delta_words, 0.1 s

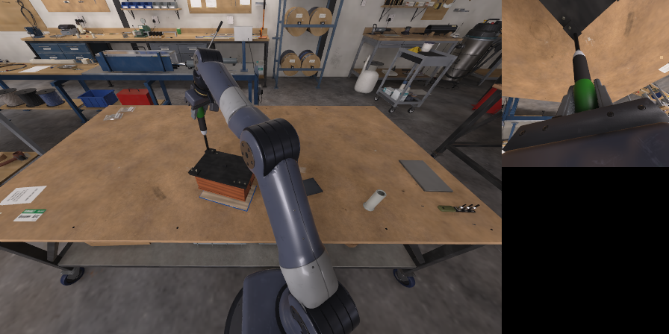R -208 326 619, -39 86 32, -64 0 -77, 35. Base. Head 0 45. Camera 698, 0 71 70, 100 0 0

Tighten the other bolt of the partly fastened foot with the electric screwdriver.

R left 1 down 8 tipnear 1 close 34 B500500500
